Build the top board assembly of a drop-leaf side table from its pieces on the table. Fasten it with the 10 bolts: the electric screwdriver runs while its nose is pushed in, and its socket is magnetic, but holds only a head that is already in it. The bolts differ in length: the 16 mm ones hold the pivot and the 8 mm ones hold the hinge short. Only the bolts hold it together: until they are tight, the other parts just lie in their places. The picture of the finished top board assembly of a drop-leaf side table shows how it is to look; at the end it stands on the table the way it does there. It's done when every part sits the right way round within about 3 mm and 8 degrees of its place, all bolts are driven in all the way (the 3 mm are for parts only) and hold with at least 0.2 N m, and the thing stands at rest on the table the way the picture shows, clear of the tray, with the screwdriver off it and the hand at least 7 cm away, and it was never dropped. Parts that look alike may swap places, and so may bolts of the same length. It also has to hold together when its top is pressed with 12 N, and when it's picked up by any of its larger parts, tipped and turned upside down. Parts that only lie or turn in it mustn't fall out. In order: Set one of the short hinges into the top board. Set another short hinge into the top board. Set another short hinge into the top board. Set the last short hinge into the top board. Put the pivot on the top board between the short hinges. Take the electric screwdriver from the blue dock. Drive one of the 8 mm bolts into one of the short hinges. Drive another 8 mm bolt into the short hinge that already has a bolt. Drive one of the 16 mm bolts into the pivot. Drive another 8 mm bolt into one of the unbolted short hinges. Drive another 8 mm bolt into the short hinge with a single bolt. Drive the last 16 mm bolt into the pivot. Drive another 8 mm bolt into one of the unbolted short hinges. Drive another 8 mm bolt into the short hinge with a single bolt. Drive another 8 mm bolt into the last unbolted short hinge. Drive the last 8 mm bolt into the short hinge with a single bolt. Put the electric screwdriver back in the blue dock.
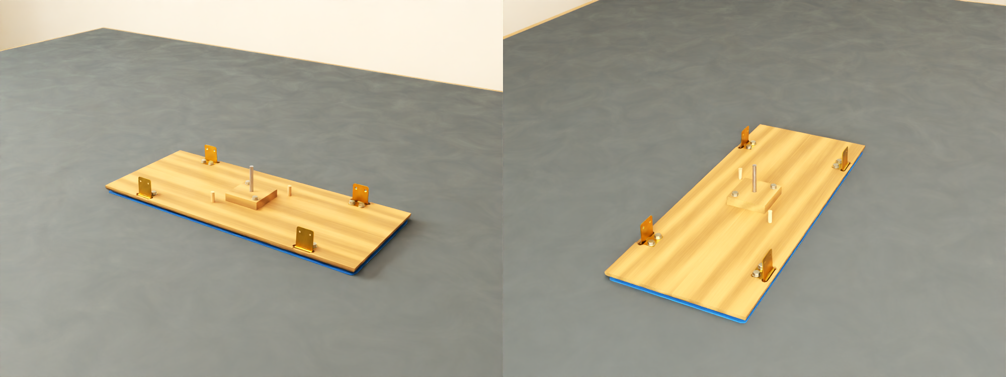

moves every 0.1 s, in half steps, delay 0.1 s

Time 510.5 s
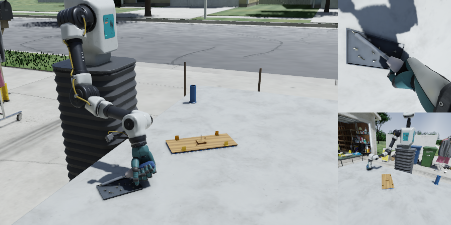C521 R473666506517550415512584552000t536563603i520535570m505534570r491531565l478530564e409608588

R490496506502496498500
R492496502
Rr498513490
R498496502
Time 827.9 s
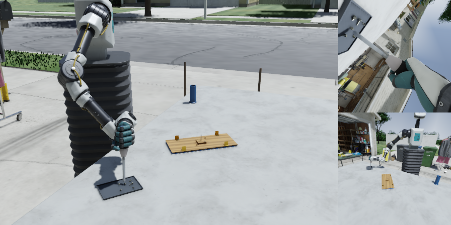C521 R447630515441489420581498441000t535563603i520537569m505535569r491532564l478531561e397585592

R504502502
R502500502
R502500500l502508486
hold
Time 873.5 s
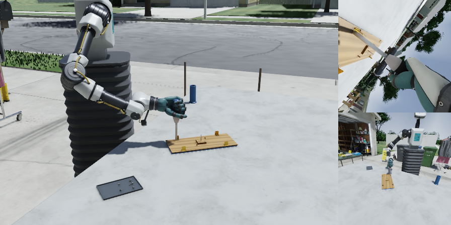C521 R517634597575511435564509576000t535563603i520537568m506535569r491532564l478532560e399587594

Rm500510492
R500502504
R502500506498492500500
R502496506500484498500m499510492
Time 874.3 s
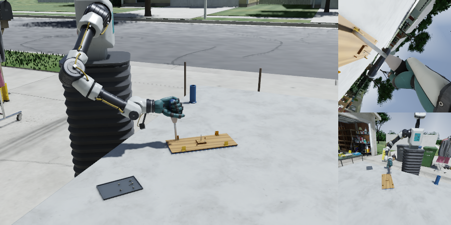C521 R513633595581503442558496581000t535563603i520537568m505534569r491532564l478531560e398582590

R453504482513500464500
R455508484511500466500
R466508489509500474500
R478506493505500484500
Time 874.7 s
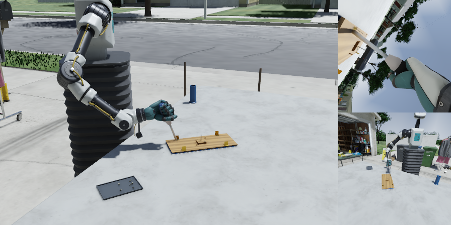C521 R504633591580490442555475580000t535563603i520537568m505534569r491532563l478531560e395587595

R490502498
R494498500
R496494500
R496488500
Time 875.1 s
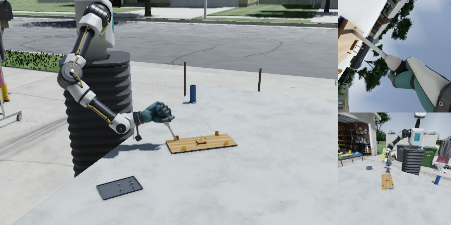C521 R502634591580487441554473580000t535563603i520537568m505534569r491532563l478531560e394587595

R494476498m500511493
R492470498
R494478500
hold
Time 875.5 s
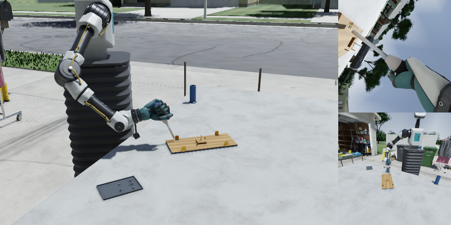C521 R500630590580487441554473580000t535563603i520537568m506534569r491532563l478531560e393583592

hold
Rm499511493l502508487
hold
hold
hold
Rl501508487
hold
hold
hold
hold
Ri500509488r499512492
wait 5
Rr498512491
Ri501509488
hold
hold
Rl501508488
hold
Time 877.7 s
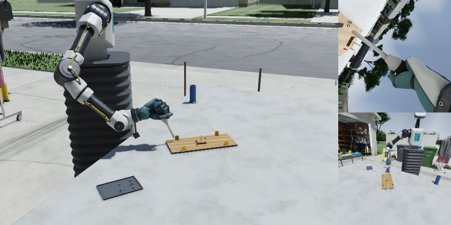C521 R500630590580487441554473580000t535563603i520537568m505535569r491532564l478531560e393583592

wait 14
Rm500510492
hold
hold
hold
hold
hold
hold
hold
hold
Rl500507487
R500492490500506500500i500509487
R501488472500512500500
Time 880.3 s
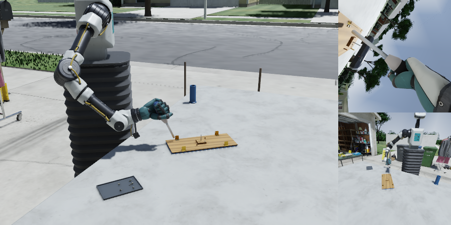C521 R500629589579487440555473579000t535563603i520537568m506534569r491532564l477531560e393583592

R502484452498522500500
R502482436496530502500m499511493
R501480426496534502500l501508487
R499478420496536504500
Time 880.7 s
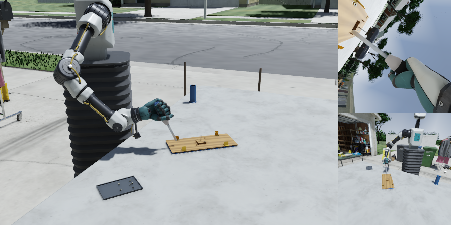C521 R500626575567485427569475568000t535563603i520537568m505535569r491532564l477531560e394581590

R495480420496538506500
R489484422496538506500
R485486423496540508500
R481488425496538510500
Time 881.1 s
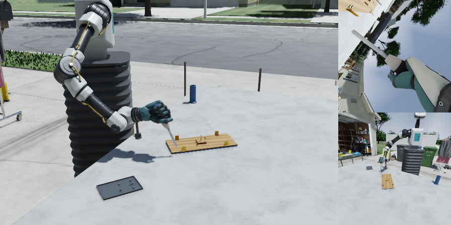C521 R496624558545485412586481548000t535563603i520537568m505535569r491532564l478531560e395580589

R475490423496538512500l502508487
R471492423496538512500i501509488
R471492427498536514500
R471496429499536516500
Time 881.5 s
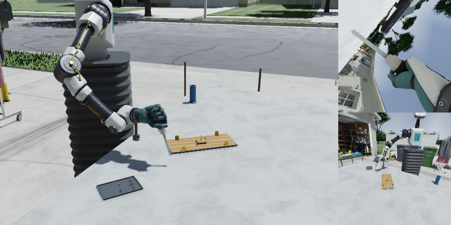C521 R490623541522485404597490524000t535563603i520537568m505535569r491532564l478532560e396578587

R466498431499536516500
R462498433499536516500
R458498438501534518500
R456500440503534520500
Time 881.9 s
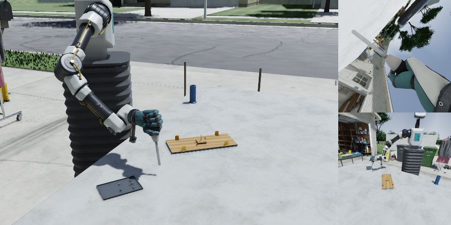C521 R481623526499486401600502499000t535563603i520537568m505535569r491532564l478532560e397576586

R454502444503532520500
R454502448505532520500m500510492r498512490
R458502456505528520500
R463502465505524516500
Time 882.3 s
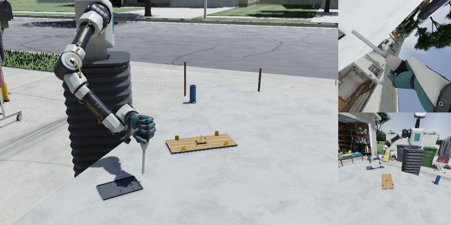C521 R470625515480487403596517477000t535563603i520537568m506535569r491532563l478532560e398574584

R477510479504516510500
R490518492504508504500
R498516500502502502500l501508487
hold
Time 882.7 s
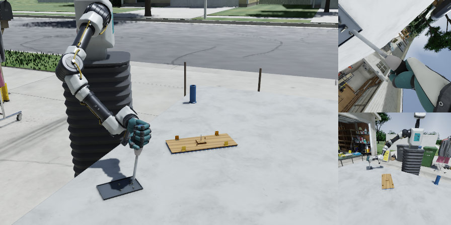C521 R466629511473487405593522471000t535563603i520537568m506534569r491532563l478531560e398578586

hold
hold
hold
hold
Rr499512491
Ri501509487m499511493
hold
Rr498512491
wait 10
Ri500509487
hold
hold
hold
Rm500510492
hold
hold
hold
Rl500507487
hold
hold
hold
Rl501508487
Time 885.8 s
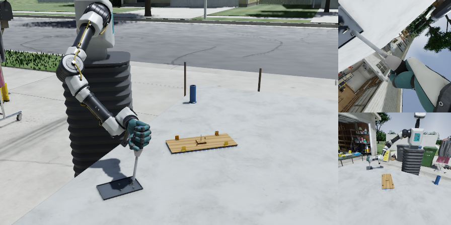C521 R466629511473487405593522471000t535563603i520537568m505535569r491532564l478532560e398578586

hold
hold
hold
Rm499511493
Rr499512491l502508487
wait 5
Ri501509488
hold
hold
hold
R498496502502502498500
R494500498502506498500
R494502496502508498500
R496502498
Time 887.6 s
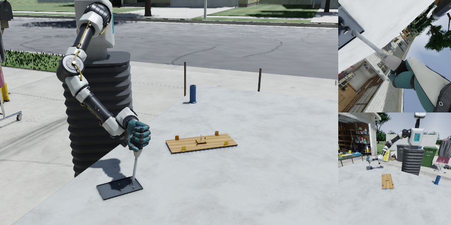C521 R465630511470488405592522468000t535563603i520537568m505535569r491532564l478532560e399579587

R498502502r498512491
hold
hold
hold
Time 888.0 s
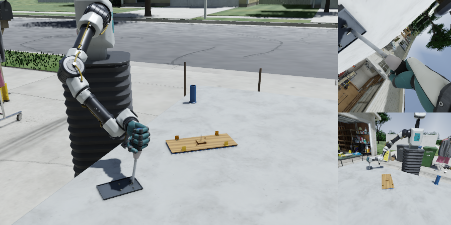C521 R465631511469488406592522467000t535563603i520537568m506534569r491532564l478532560e399580588

hold
Rl501508487
Rm500510492
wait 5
R502496502
R502498500i501508487
hold
R502498500
hold
R500498502i500509487
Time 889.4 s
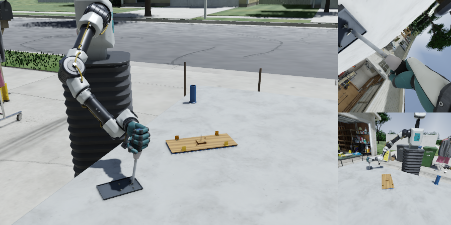C521 R465631510469488406592521467000t535563603i520537568m506534569r491532564l478531560e399581588

Rm499511493
hold
hold
R502498502
hold
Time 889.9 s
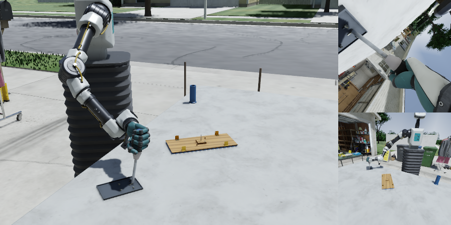C521 R465631510469488406592521467000t535563603i520537568m505535569r491532564l478532560e399581588

R502496504l501507487
hold
hold
hold
hold
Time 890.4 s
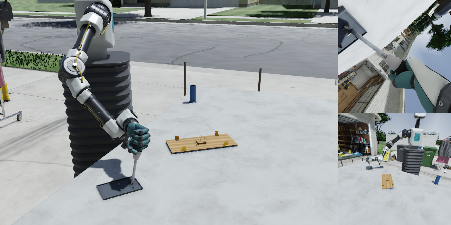C521 R465631510469488406592522467000t535563603i520537568m505535569r491532564l478531560e399581588

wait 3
Rm500511492
hold
hold
R500496500
R496496498500504500500
R492496496500506500500
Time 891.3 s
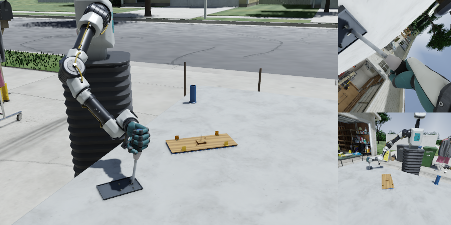C521 R464631510468488406592522467000t535563603i520537568m506535569r491532564l478531560e399581588

R488496494500508500500
R486496492500512500500
R482496491500514500500
R478496489500516500500
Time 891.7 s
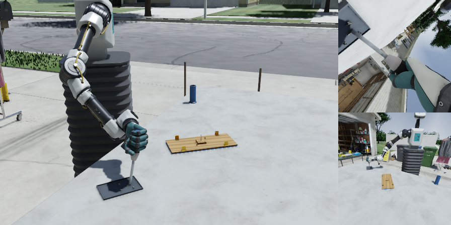C521 R461631508461488409589522460000t535563603i520537568m506535569r491532564l478531560e400582589

R472496487500520500500
R471496485500524500500
R469496483500524500500
R469496485500524500500
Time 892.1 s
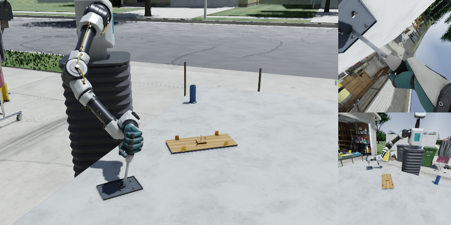C521 R454631504447488416581522446000t535563603i520537568m506535569r491532564l478531560e403583589

R468496493500524500500
R468496501500526500500i501509488
R466496509500528500500
R464496513500530500500
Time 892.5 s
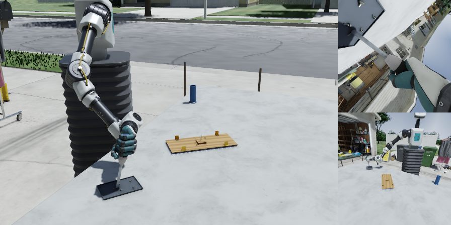C521 R446631504432489427570522432000t535563603i520537568m506535569r491532564l478531560e405585591

R465494515500528500500
R468494513500526500500
R474496511500522500500l502508486
R478496511500520500500
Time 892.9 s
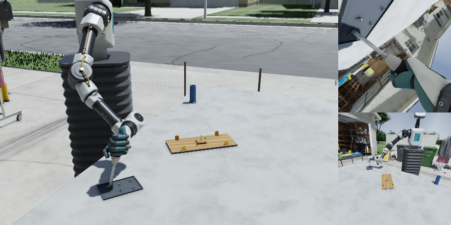C521 R439631507420489441556522420000t535563603i520537568m506535569r491532564l478531560e407587592

R484494509500516500500
R488494508500512500500
R490496506500508500500m499511493r499512492l501508487
R492496506500506500500
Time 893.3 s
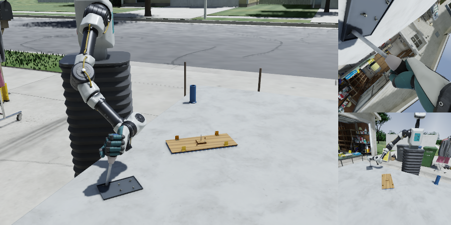C521 R436631508415488448548522415000t535563603i520537568m506535569r491532564l478531560e409588592

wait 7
Rr498512491
hold
hold
hold
hold
hold
Ri500508487
hold
Rm500510492
hold
hold
Rl501508488
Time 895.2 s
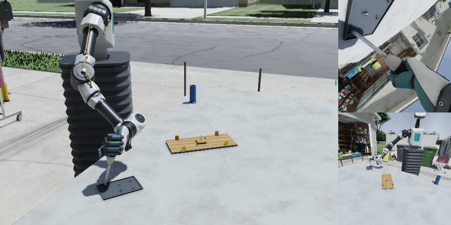C521 R435631508414488450547522415000t535563603i520537568m506534569r491532564l478531560e409588592

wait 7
Rm499511493
hold
Rr499512491
hold
hold
hold
hold
R502492502
R502490502
R500486502m500511493
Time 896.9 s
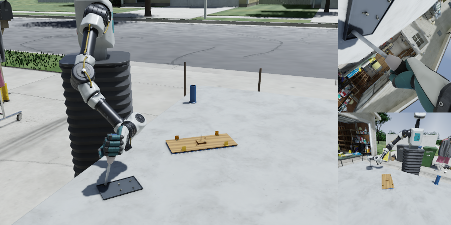C521 R435631508414488450547522415000t535563603i520537568m505535569r491532564l478532560e409587592

R502486500500500500500
R510488498502496504500
R520492495508490510500r498512491
R532496489513484516500
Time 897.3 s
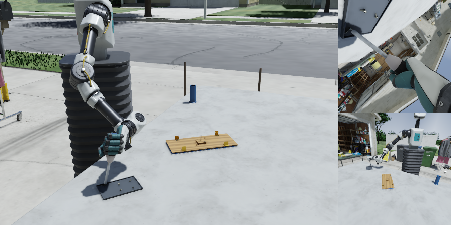C521 R436630508416487448548524416000t535563603i520537568m506535569r491532564l478532560e409587591

R541498483515480521500i501509488
R543502484517478523500
R540506487517478523500
R540508489517478523500m500510492
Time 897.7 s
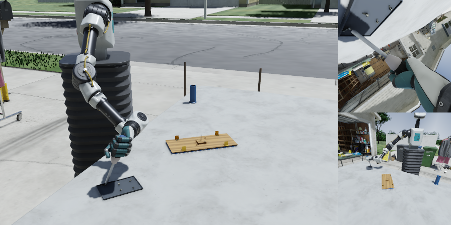C521 R444631503426481435554541427000t535563603i520537568m506535569r491532564l478532560e411588592

R538510491517478523500
R540512493517478523500
R542514496517478523500
R542516496519478523500
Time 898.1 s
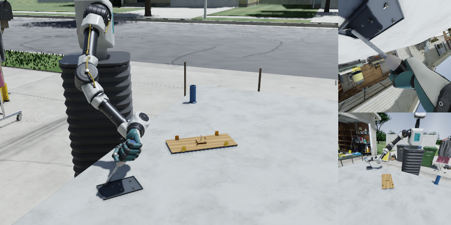C521 R453634501441478422556559441000t535563603i520537568m506535569r491532564l478532560e414589593

R540516497519478523500m499510492
R538518499517478521500
R538520501517478521500
R534522505519478523500
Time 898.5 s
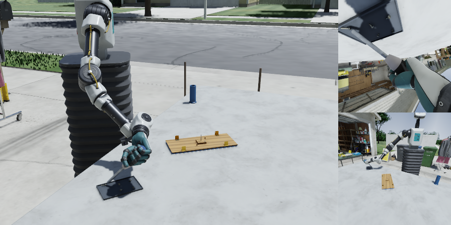C521 R462639500458480412553574458000t535563603i520537568m505535569r491532564l478532560e417590594

R534524507519476523500
R534526509519476523500
R532526511517478523500m499511493
R530526513517478525500
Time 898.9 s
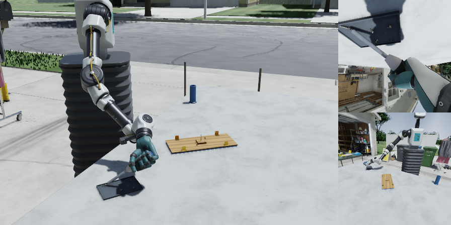C521 R470645500476486404544586476000t535563603i520537568m505535569r491532564l478532560e419592596

R527528515519478525500
R525528517519478523500
R521526517517480521500r499512491
R515522515513484518500i500508487
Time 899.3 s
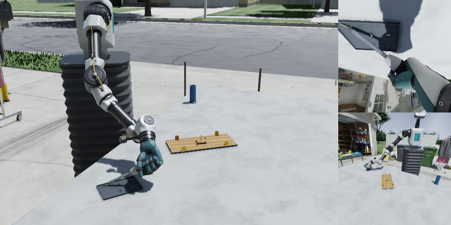C521 R476653503493495400531595493000t535563603i520537568m505535569r491532564l478532560e421593597

R512514512511488514500
R504506510
Rm500510492
R498496502502500500500
